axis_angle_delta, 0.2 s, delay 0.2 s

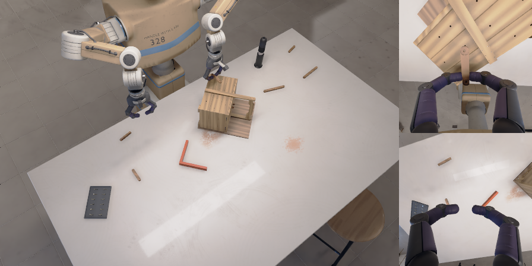R 387 -326 1010, 1 1 -100, 28 96 1, 22, tips 0 -19 130, 0 19 131. L 357 79 960, 0 1 -100, 9 -100 -1, 7, tips 0 12 129, 0 -11 130. Base. Camera 1191 -621 2135, -44 33 -84, 59 81 0

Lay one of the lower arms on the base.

right position: 0.0 0.0 0.0; gripper: 2.2; index: 0.0 0.0 0.0
left position: 0.0 0.0 -2.6; gripper: 0.0; thumb: 0.0 -0.7 -0.4; index: 0.0 1.3 -0.8
base: 0.0 0.0 0.0
